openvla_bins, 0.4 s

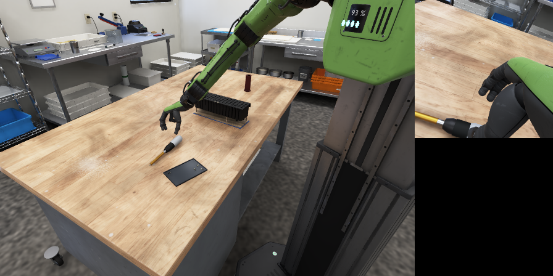R -163 -38 1010, -16 94 31, -83 -29 47, 52, tips 15 14 124, 24 80 125, 6 80 125, -10 40 66. Base. Camera 606, 0 -84 -54

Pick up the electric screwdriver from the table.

130 132 135 122 122 127 138 128 128 128 128 128 128 128 128 128 128 128 128 128 128 128
